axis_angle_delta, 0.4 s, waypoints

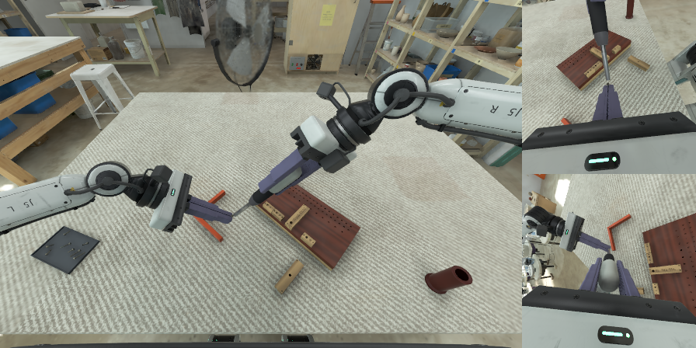R 397 -24 234, -5 64 -77, 33 -71 -62, 34. L 390 91 114, 5 -73 -68, -100 -7 0, 0. Base. Head 0 48. Camera 149 0 552, 67 0 -74, 0 -100 0

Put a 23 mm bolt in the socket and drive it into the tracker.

right position: -0.4 -0.8 0.9; rotation: 0.83 -0.40 -0.39 0.2; gripper: 0.0
left position: 0.0 0.1 -0.1; rotation: 0.52 0.69 0.50 0.1; gripper: 0.0
